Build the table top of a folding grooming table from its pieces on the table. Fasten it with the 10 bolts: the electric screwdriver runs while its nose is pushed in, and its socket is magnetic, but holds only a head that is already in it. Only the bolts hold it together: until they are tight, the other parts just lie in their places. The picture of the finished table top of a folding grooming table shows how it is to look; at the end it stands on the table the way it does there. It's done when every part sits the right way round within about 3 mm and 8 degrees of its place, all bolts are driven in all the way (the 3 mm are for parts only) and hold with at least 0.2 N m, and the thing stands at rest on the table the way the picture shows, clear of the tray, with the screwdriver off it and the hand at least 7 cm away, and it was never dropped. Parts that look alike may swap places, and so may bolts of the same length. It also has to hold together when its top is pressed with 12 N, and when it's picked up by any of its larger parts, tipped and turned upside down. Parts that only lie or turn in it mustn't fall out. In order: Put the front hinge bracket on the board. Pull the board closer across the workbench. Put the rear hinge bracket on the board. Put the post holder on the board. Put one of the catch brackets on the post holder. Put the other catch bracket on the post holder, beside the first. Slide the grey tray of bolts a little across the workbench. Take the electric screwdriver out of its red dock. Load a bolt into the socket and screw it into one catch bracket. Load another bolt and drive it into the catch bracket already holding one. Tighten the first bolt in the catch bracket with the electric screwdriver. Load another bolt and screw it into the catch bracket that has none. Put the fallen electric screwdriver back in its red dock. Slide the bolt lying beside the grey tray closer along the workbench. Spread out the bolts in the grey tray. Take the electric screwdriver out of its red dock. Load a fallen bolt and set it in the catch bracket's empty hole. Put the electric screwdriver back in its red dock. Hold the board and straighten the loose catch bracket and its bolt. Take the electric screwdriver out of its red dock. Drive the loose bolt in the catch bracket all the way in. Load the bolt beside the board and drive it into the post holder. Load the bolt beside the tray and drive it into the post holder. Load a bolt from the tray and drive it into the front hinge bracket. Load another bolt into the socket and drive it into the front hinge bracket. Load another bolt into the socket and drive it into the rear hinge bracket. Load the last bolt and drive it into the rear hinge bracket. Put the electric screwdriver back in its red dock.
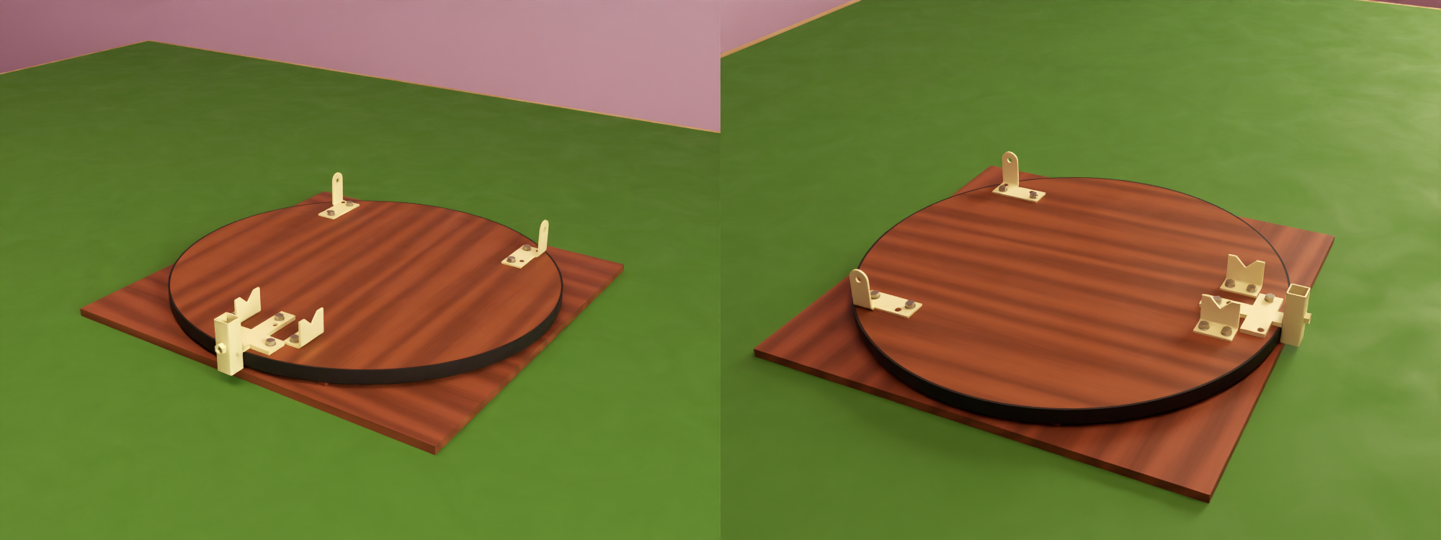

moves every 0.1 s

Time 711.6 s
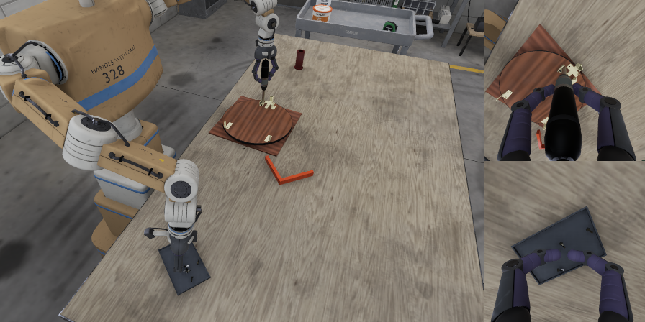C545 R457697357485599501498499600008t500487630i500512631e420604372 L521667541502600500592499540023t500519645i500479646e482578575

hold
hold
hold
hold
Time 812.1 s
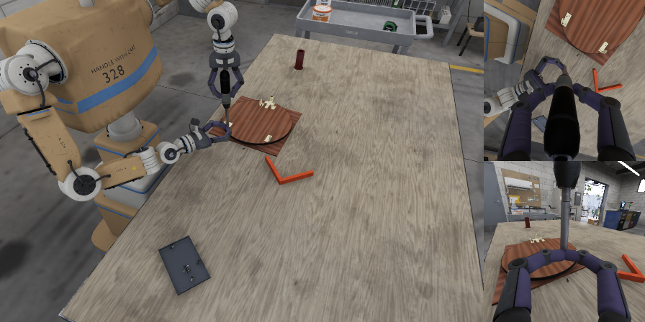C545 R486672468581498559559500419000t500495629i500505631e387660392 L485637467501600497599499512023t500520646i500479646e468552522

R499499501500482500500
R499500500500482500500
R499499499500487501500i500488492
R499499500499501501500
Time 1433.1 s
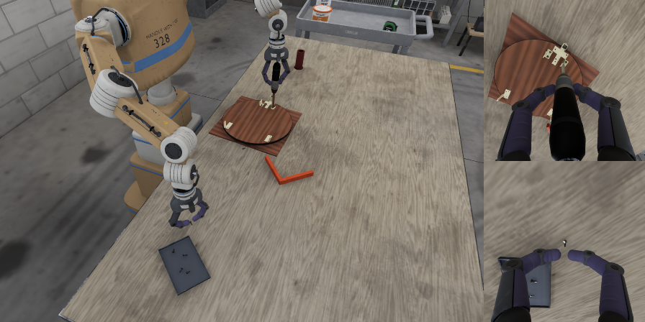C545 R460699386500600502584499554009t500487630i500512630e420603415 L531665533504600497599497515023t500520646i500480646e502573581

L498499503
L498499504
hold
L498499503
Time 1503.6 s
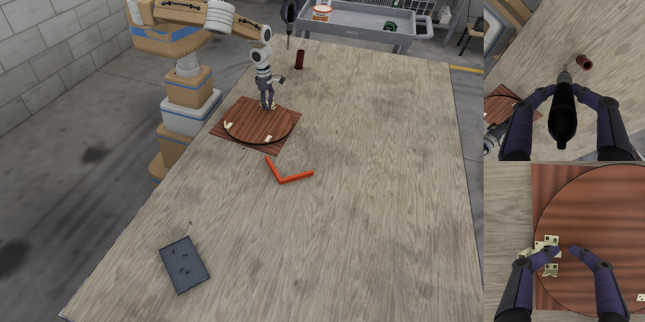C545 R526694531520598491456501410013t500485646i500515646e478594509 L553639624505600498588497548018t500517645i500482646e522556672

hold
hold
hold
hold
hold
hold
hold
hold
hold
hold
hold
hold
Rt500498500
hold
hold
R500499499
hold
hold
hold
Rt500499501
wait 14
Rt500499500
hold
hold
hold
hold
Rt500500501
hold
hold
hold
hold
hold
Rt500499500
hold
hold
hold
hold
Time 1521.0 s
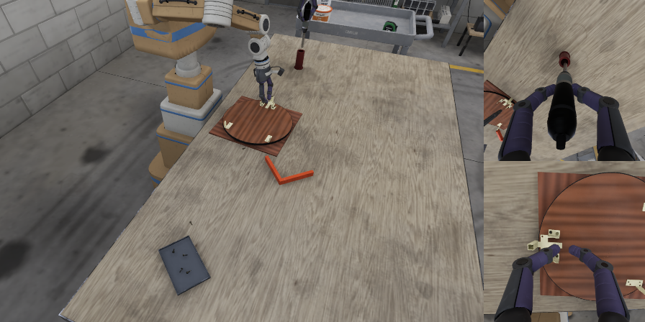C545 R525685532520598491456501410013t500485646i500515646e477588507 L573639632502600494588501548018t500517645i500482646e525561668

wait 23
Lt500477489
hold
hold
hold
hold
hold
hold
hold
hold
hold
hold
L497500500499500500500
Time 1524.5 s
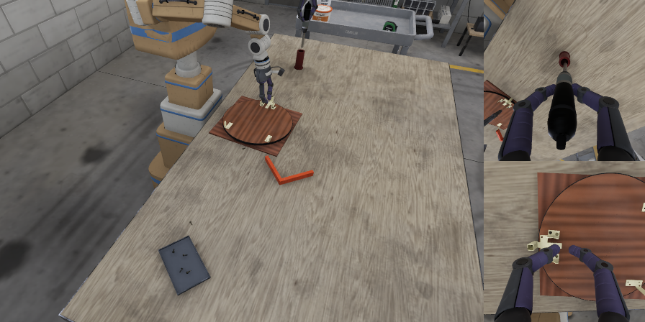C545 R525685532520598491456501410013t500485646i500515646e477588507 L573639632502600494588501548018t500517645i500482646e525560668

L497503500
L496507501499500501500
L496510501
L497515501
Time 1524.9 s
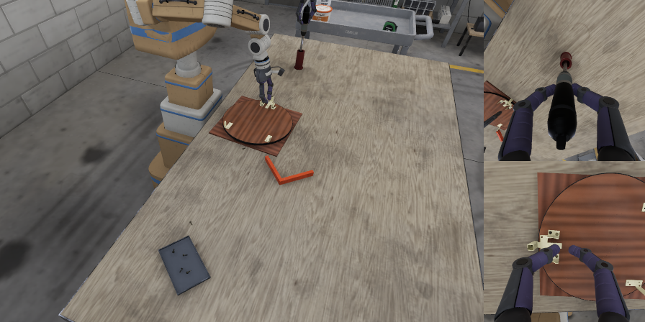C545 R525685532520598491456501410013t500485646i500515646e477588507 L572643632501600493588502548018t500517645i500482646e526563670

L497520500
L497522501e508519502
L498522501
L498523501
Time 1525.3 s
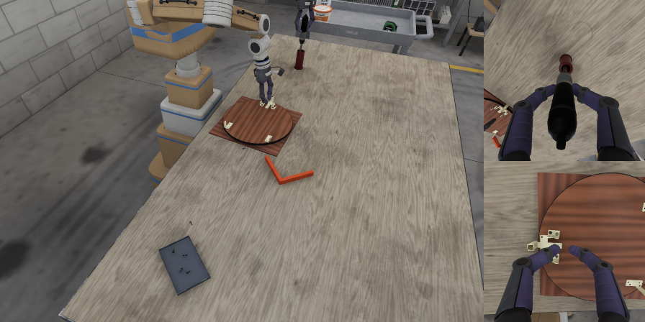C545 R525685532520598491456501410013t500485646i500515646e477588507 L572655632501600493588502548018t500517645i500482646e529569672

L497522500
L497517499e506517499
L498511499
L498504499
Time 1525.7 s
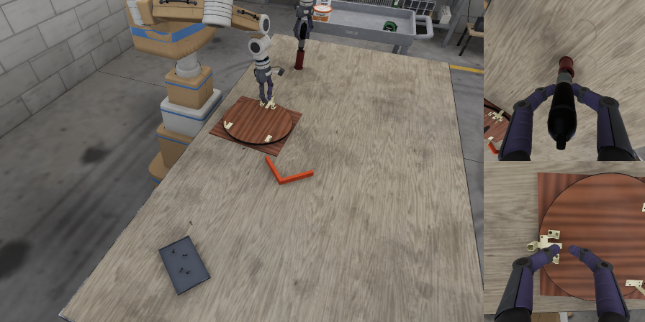C545 R525685532520598491456501410013t500485646i500515646e477588507 L572662632501600493588502548018t500517645i500482646e531576673

L498499499
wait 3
L498498500
L498499500
L499501500
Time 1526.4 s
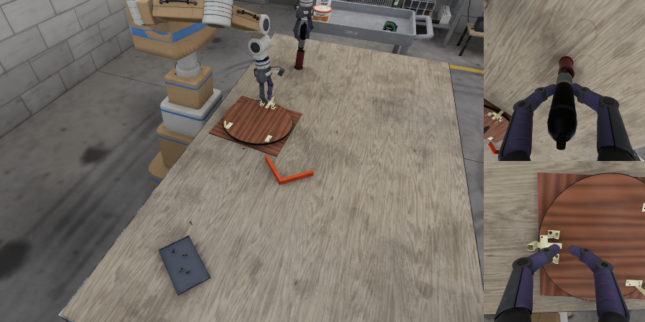C545 R525685532520598491456501410013t500485646i500515646e477588507 L572663632501600493588502548018t500517645i500482646e532576673

L499501500
L498501499
L498501499
L498502500
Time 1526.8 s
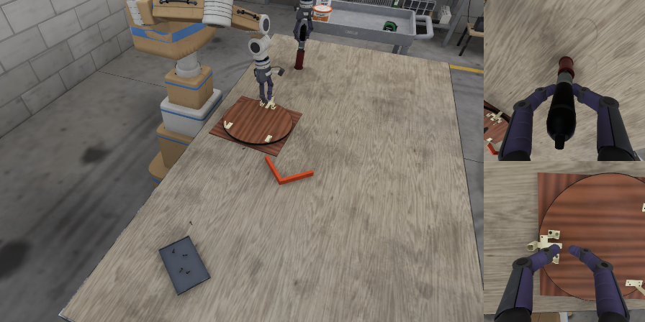C545 R525685532520598491456501410013t500485646i500515646e477588507 L572664632501600493588502548018t500517645i500482646e532577673

L498502500
L498501500
hold
hold
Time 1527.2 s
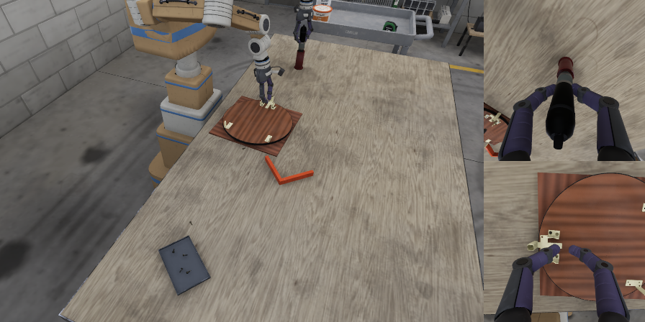C545 R525685532520598491456501410013t500485646i500515646e477588507 L572666632502600493588502548018t500517645i500482646e532578673

hold
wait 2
L498499499t500483493i500525489
Lt500495498i500508497
Lt500501500i500499500
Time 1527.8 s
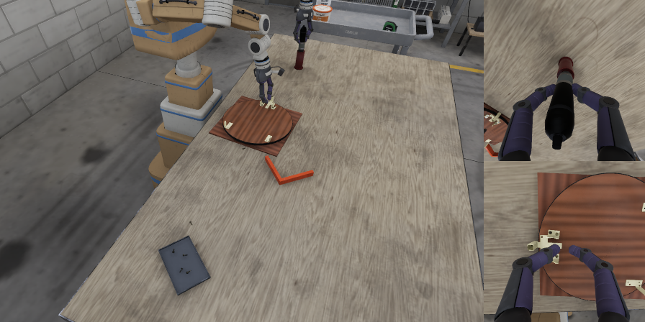C545 R525685532520598491456501410013t500485646i500515646e477588507 L572666632502600493588502548019t500517645i500482647e532578673

Lt500503500i500497500
Lt500505500i500495500
Lt500519500i500482499
Lt500524500i500480500
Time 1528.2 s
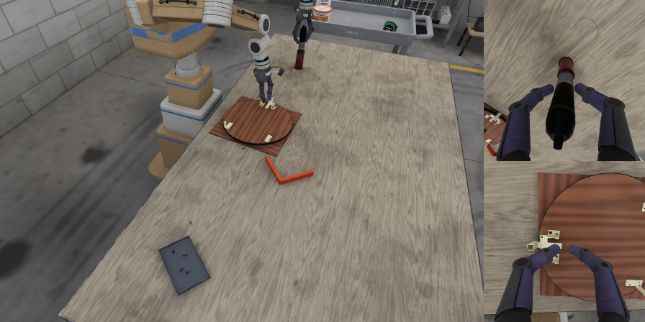C545 R525685532520598491456501410013t500485646i500515646e477588507 L572666632501600493588502548042t500530646i500471647e532578673

Lt500516500i500485500
Lt500506500
hold
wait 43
L497497501
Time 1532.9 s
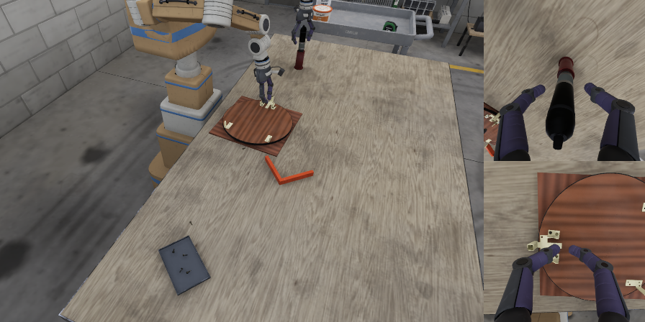C545 R525685532520598491456501410013t500485646i500515646e477588507 L572666632501600493588502548064t500541646i500461647e532578673

L497493503
L495488507
L491483513
L485482519499501500500
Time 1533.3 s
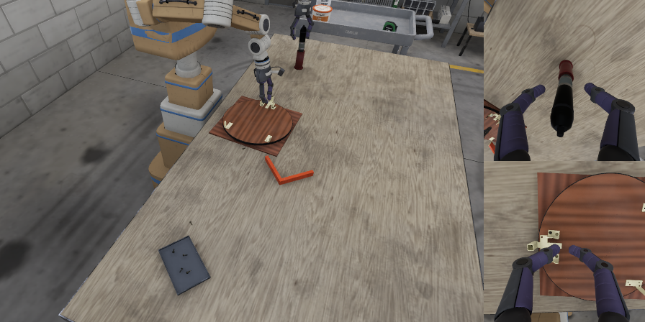C545 R525685532520598491456501410013t500485646i500515646e477588507 L570662635502600493588502548064t500541646i500461647e531575677

L480484523
L475489518499502500500t500489500i500511500
L470493506497503501500t500488500i500512500
L466499491495504501500t500488500i500512500
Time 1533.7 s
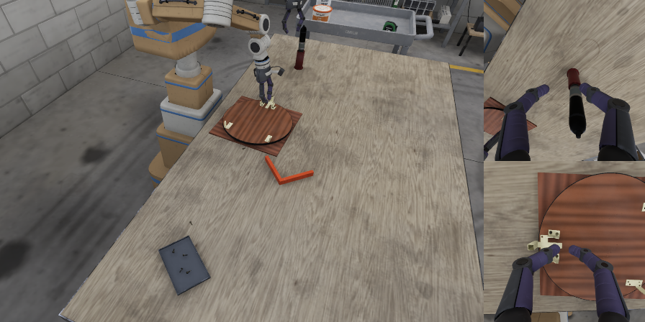C545 R525685532520598491456501410013t500485646i500515646e477588507 L560657642502599489589503545049t500533646i500467647e527573691

L462503477494506501500t500488500i500512500e498503507
L461506469494507500500t500488500i500512500
L461505466493507500500t500489500i500512500
L460505464492507500500t500495498i500509497
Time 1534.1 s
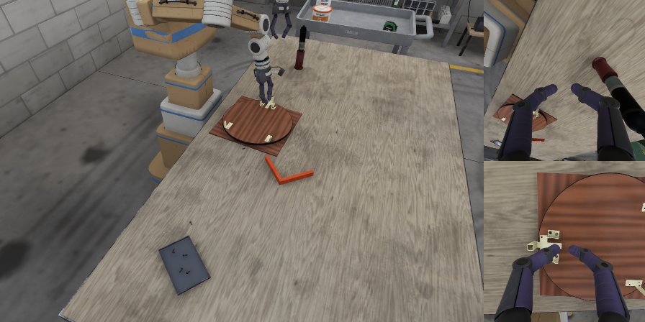C545 R525685532520598491456501410013t500485646i500515646e477588507 L544659629501598480593506536021t500519646i500481647e526575693

L461506465493506500500t500486495i500521492
L461507465493506500500t500479491i500530485e508505483
L461508464492507500500t500482493i500524488
L463509462492507499500t500507504i500489505
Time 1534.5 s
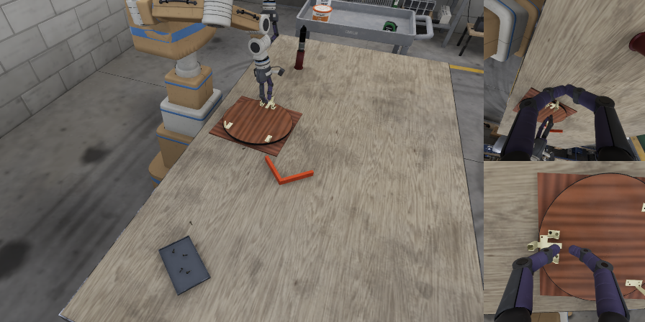C545 R525685532520598491455501410013t500485646i500515646e477588507 L528663614500595470596509526000t500508642i500497641e530577686

L465510460492507499500t500508504
L470511458492507499500i500489505e508513465
L477513456492506499500
L482516453491506498500
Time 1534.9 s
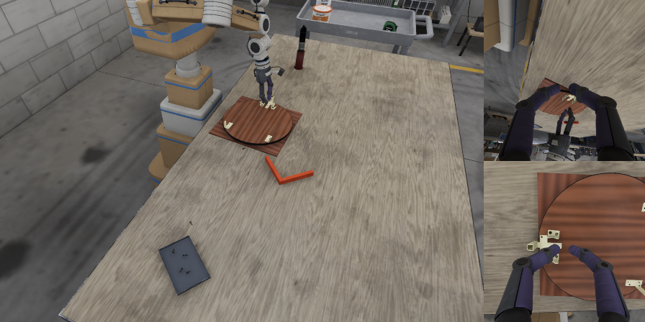C545 R525685532520598491456501410013t500485646i500515646e477588507 L515669592498591458599509514013t500515646i500485646e533583670

L487518452491506497500
L488520451491506497500e500526464
Re502498504 L488520453492506497500
L488520453492506497500
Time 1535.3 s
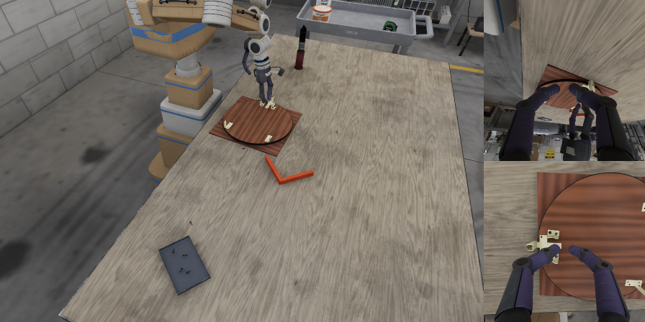C545 R525685531520597491456501410013t500485646i500515646e477587507 L510678571496585448600506504013t500515646i500485647e534593654

L489518453491506496500
L489519454492506496500
L490516457492505497500
L491514463493504497500
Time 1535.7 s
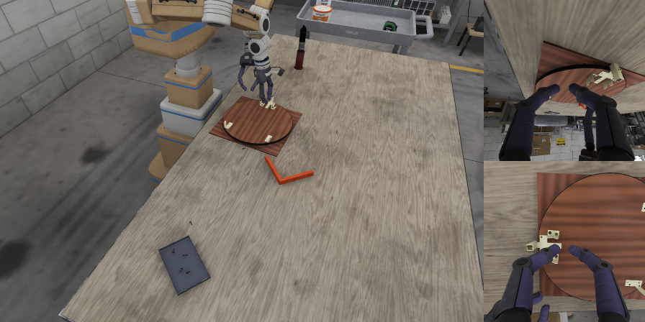C545 R525685531520598491456501410013t500485646i500515646e477587508 L505686551495580440600503495013t500515646i500485647e529605641

L494510474495503497500
L496506484496502498500
L499502493
hold
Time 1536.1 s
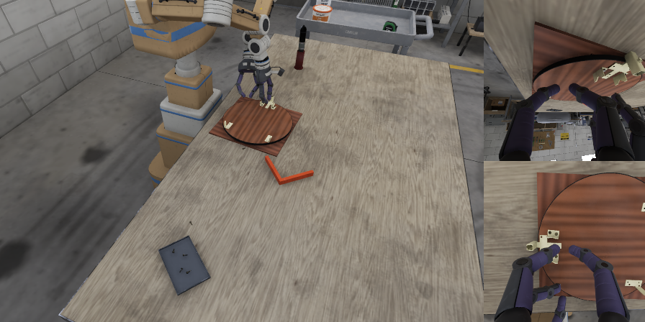C545 R525685531520598491456501410013t500485646i500515646e477587508 L504689545495577437600500492013t500515646i500485647e526610636

hold
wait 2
L499500501
L500502501
L500503501
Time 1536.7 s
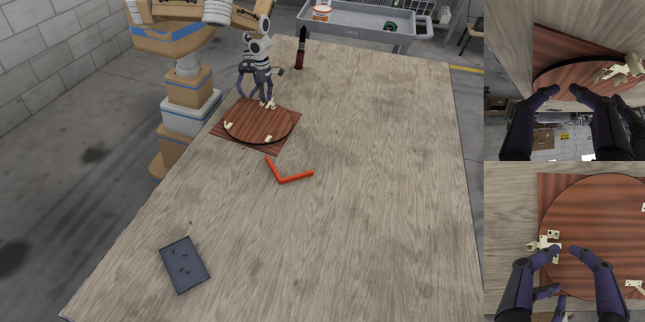C545 R525685531520598491456501410013t500485646i500515646e477587508 L504689545495577436600500492013t500515646i500485647e526610636

L500504502
L500504502
L500504502500499499500
L500505501
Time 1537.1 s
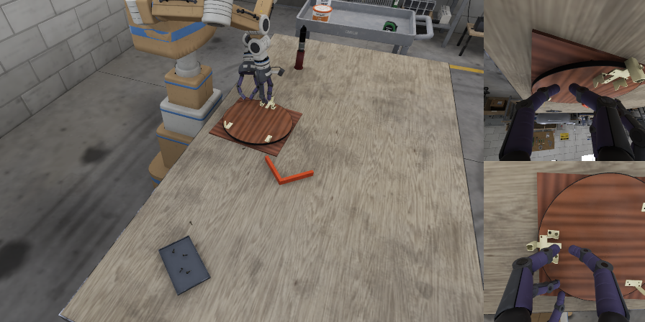C545 R525685531520598491456501410013t500485646i500515646e477587507 L504692545496577436600499493013t500515646i500485647e526612636

L499505501
L499504501
L500503501
L500503501
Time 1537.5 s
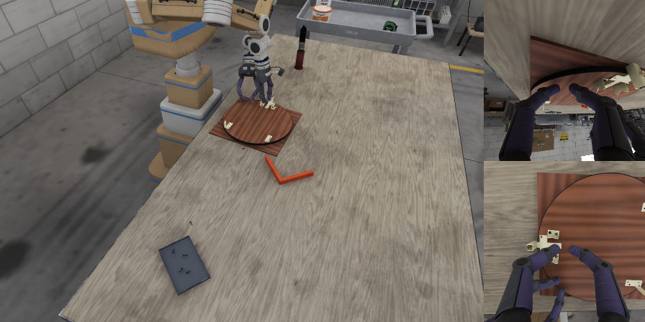C545 R525685531520598491456501410013t500485646i500515646e477587507 L504694545496577436600499493013t500515646i500485647e526614636

L499503501
L499503501
L500503501
L500504502
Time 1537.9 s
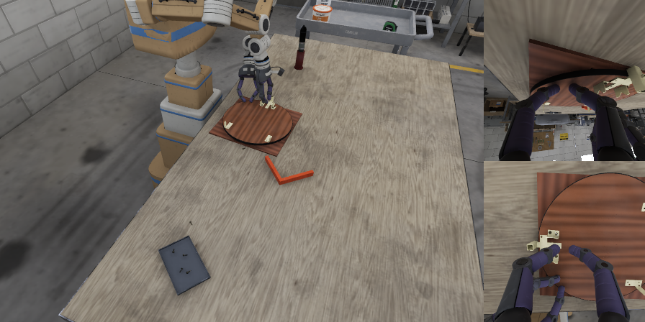C545 R525685531520598491456501410013t500485646i500515646e477587507 L504695545496577436600499493013t500515646i500485646e525615636

L500506502
L499507502
hold
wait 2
Lt500501501
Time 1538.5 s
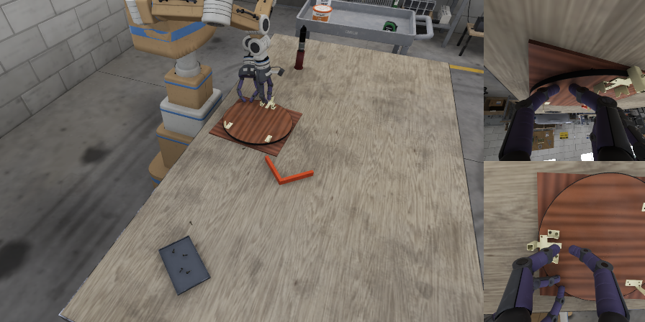C545 R525685532520598491456501410013t500485646i500515646e477587508 L504695545496576435600499493013t500515646i500485646e525615637

Li500500501
hold
hold
hold
Lt500502501
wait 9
Li500499502
hold
hold
hold
hold
hold
Li500498501
hold
Li500497501
hold
hold
hold
hold
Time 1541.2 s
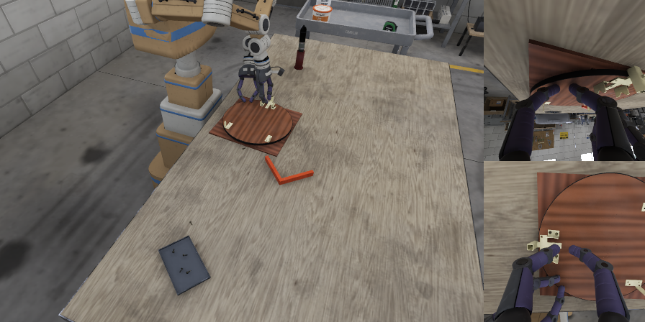C545 R525685532520598491456501410013t500485646i500515646e477587508 L504695545496576435600499493013t500515646i500485647e525615637

hold
hold
Li500497502
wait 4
Lt500502502
hold
hold
hold
Lt500503501
hold
hold
Lt500503501
hold
hold
Lt500503501
hold
Li500496501
hold
R499501500
R500508501
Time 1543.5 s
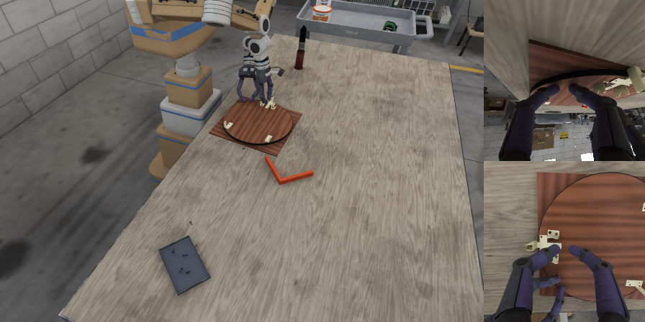C545 R525686531520598491455501410013t500485646i500515646e477587508 L504695545496576435600499493013t500515646i500485646e525615637

R500513501499500501500
R500514500 Lt500504501
R499512499
R499510500
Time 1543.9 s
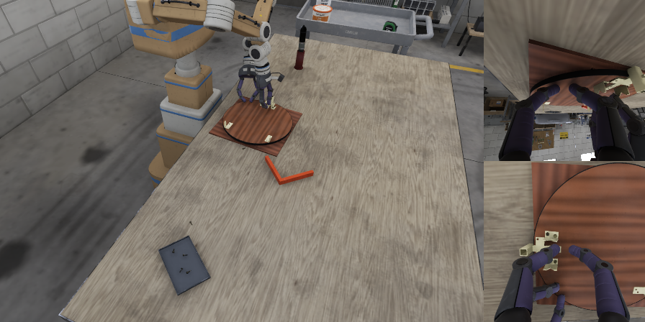C545 R525692531519598490455500410013t500485646i500515646e478592509 L504695545496576435600499493014t500515646i500485646e525615637

R500506499 Li500496502
R501502499 Lt500501501i500500501
R501500499 Lt500496499i500506498
Lt500494498i500510497
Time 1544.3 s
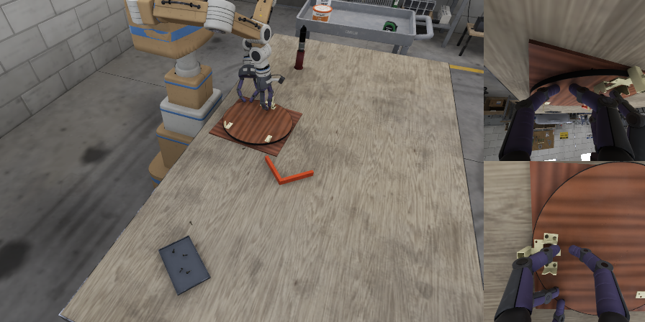C545 R526694531519598490456500410013t500485646i500515646e478593510 L504695545496576435600499493013t500515646i500485646e525615637

R500499499 Li500509497
R501499499
Lt500504502i500493503
hold
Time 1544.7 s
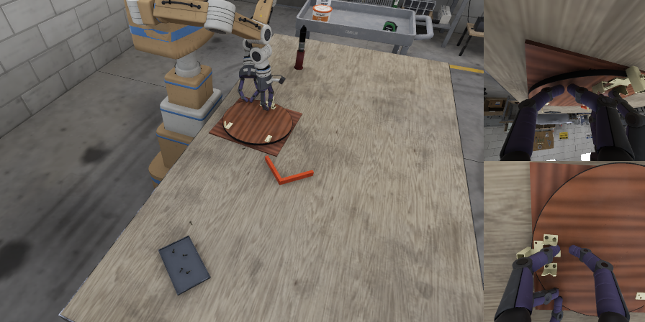C545 R526694531519598490456500410013t500485646i500515646e478593510 L505696545497576435600498493006t500513644i500491645e525615636

R501499499 Lt500505503i500492503
Rt500499499 Li500494502
R502499499 Li500494502
Li500494502
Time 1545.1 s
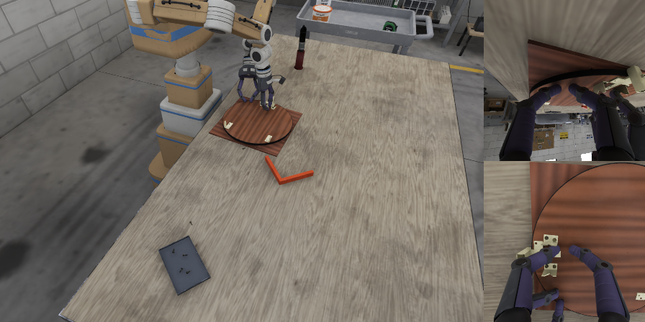C545 R526694531519598490456500410013t500485645i500515646e479594510 L505695545497576435600498493010t500515645i500488646e525615637

R502498499500501499500 Lt500504502i500494502
Rt500499501 Li500494502
Li500493502
hold
Li500493502
Lt500505503
Li500493503
Rt500498501
L499507502i500494502
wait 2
Lt500506502
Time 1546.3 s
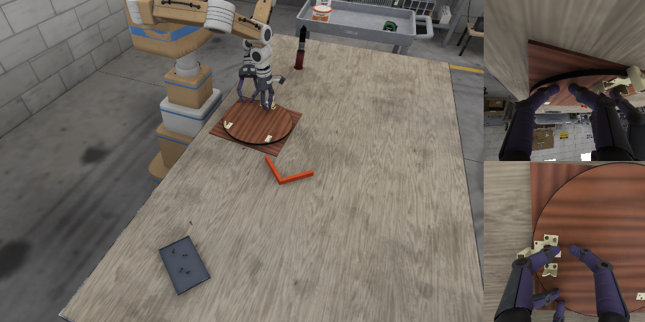C545 R526694531519598491455500410013t500485646i500515646e479594510 L505695545497576435600499493013t500514646i500485647e525615637

Li500494502
Rt500497501
hold
Lt500507502
hold
hold
Rt500497502 Lt500507502
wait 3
Lt500507502
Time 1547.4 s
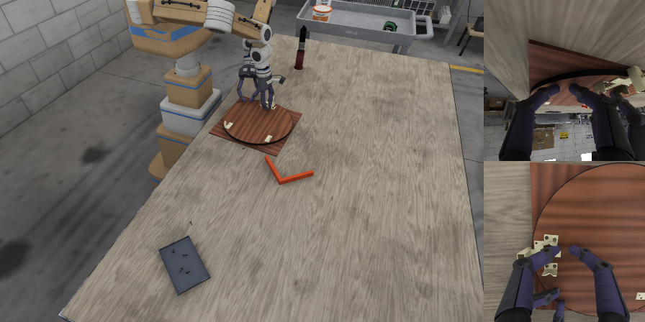C545 R526694531519598491455500410013t500485646i500515646e479593510 L504695545496576435600499493013t500516646i500486646e525615637

Rt500496501
Li500493503
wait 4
Li500492503
Rt500496500
hold
hold
Lt500506503i500491504
hold
hold
Rt500497502
hold
Li500490503
Lt500506502
hold
hold
hold
Lt500506501
Li500489502
hold
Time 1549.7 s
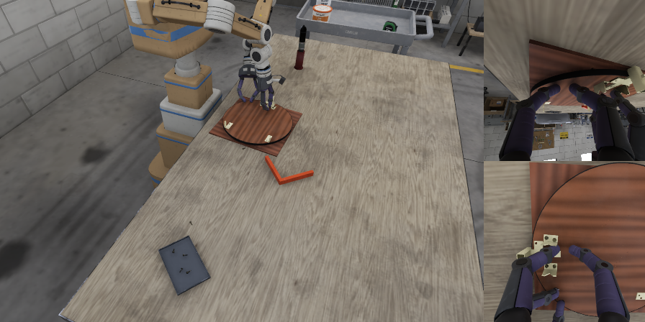C545 R526694531519598490455500410013t500485646i500515646e479594510 L504695545496576435600499493013t500516646i500486647e525615637

Li500489503
L499504503
hold
Lt500504502
L499505502t500501501i500494502
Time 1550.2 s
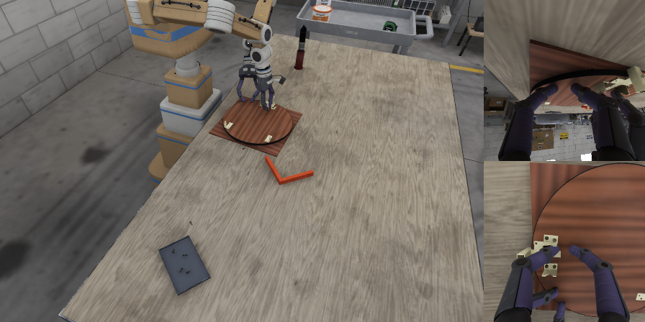C545 R526694531519598491455500410014t500483647i500515646e479593510 L505695545496576436600499493020t500518646i500482647e525615637

Rt500499500 Lt500500501i500497502
Lt500499500i500499501
Rt500501500 Lt500498500i500500501
Li500501500
Rt500501500 Lt500497499i500502500
Lt500496499i500503500
Rt500501499 Lt500495499i500504500
Li500505499
Rt500502499 L499507502t500495499i500505499
Lt500495499i500506499
Li500506499
L499507502i500507499
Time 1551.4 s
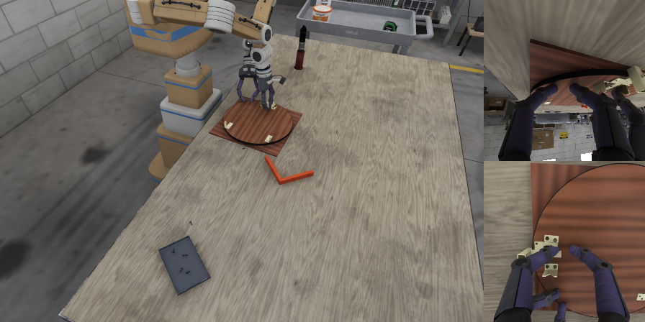C545 R527694531519598490455500411014t500483646i500515646e479594510 L505695545496576435600499493016t500516646i500483647e525615637

Rt500502499 Lt500496499
Rt500503499 Li500507498
hold
Li500506498
hold
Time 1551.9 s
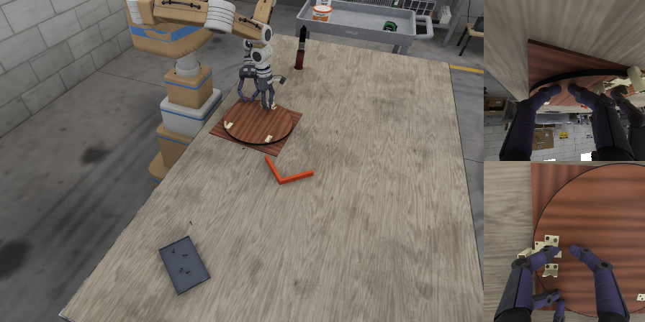C545 R527694531519598491455500411014t500484646i500515646e479594510 L505695545497576435600499493008t500513645i500488646e525615637

hold
Li500499501
Lt500501500i500497501
Li500496501
R500498498t500503499 L497507503i500495501
R501498498 Lt500501501i500494502
L497508503t500502501i500494502
Lt500502502i500493503
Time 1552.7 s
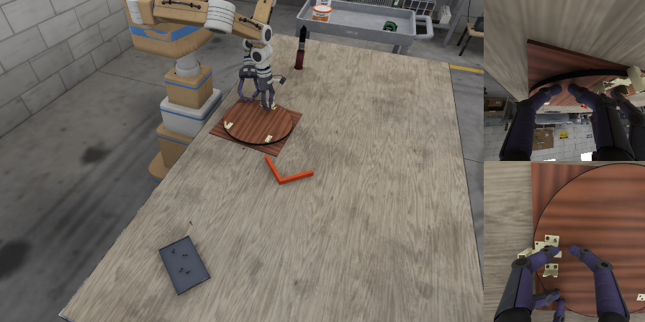C545 R527694531519598491455500410013t500484646i500515646e479594510 L505696545497576435600498494008t500514645i500488645e525615636

R501498497
R502498497 Lt500503502i500492503
L497509503i500492503
Rt500503500 Lt500504502i500491503
Li500490503
Lt500504502
R502498496 Lt500505502i500490503
Rt500502499 Li500489504
Lt500505503
Lt500505503i500489504
Rt500502499 Lt500506503i500488504
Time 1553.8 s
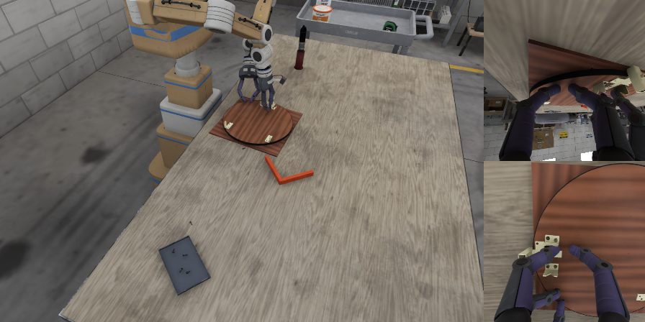C545 R527694531519598491456500410013t500485646i500515646e479594510 L505695545497576435600499494011t500514646i500486646e525615637

hold
hold
Lt500507502i500488503
Li500487504
hold
hold
hold
Rt500502499 Lt500507503i500486504
hold
hold
Li500486504
hold
hold
Li500486504
hold
Lt500508502
hold
hold
Li500485505
hold
Lt500507503
Li500484505
hold
hold
hold
Li500483505
hold
hold
hold
hold
hold
Li500482505
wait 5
Li500481505
hold
hold
Rt500503500
hold
hold
Li500480505
Rt500502499
hold
hold
hold
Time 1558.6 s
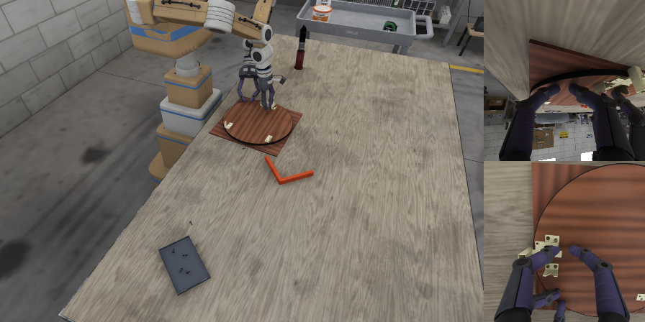C545 R527694531519598491456500410013t500485646i500515646e479594510 L505695545496576435600499493013t500515646i500486646e525615637

hold
Rt500502499 Li500479505
hold
hold
hold
Rt500502499
hold
Li500479505
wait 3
Li500478505
hold
Lt500508502
hold
hold
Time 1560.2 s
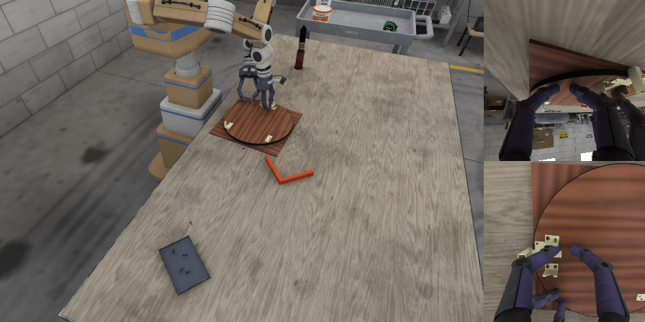C545 R527694531519598491456500410013t500484646i500515646e479594510 L505695545496576435600499493014t500516646i500485646e525615637

hold
R502498497 Lt500506502
R501498498
R499498499t500502500
R497498499
R496497500 Lt500505502i500478505
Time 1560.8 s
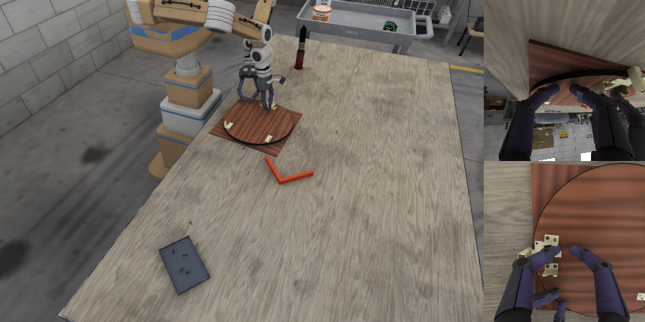C545 R526694531520598490455500411012t500486646i500515646e479594510 L505695545496576435600499493014t500516646i500485646e525615637

R495495501
R495492502t500499500
R498484501
R502477499t500498500 Lt500505502
